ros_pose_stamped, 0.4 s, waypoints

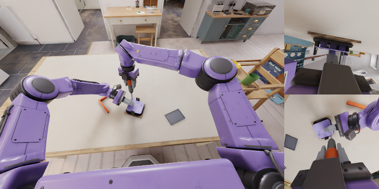R 531 31 201, 1 0 -100, 49 87 1, 37. L 491 34 50, -31 -83 -46, 94 -35 0, 0. Base. Camera 124 -5 651, 59 -5 -81, -8 -100 0
right_pose: {position: {x: 0.5315, y: 0.0312, z: 0.2007}, orientation: {x: 0.253, y: 0.967, z: 0.003, w: 0.003}}
right_gripper: {position: 0.0370}
left_pose: {position: {x: 0.4909, y: 0.0338, z: 0.0501}, orientation: {x: 0.703, y: 0.486, z: -0.426, w: 0.296}}
left_gripper: {position: 0.0000}
base: {forward: 0.0000, left: 0.0000, turn_left: 0.000}

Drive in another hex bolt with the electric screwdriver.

right_pose: {position: {x: 0.5052, y: -0.0344, z: 0.2147}, orientation: {x: 0.253, y: 0.967, z: 0.001, w: 0.002}}
right_gripper: {position: 0.0000}
left_pose: {position: {x: 0.4890, y: 0.0340, z: 0.0470}, orientation: {x: 0.705, y: 0.488, z: -0.424, w: 0.293}}
base: {forward: 0.0002, left: 0.0000, turn_left: 0.000}
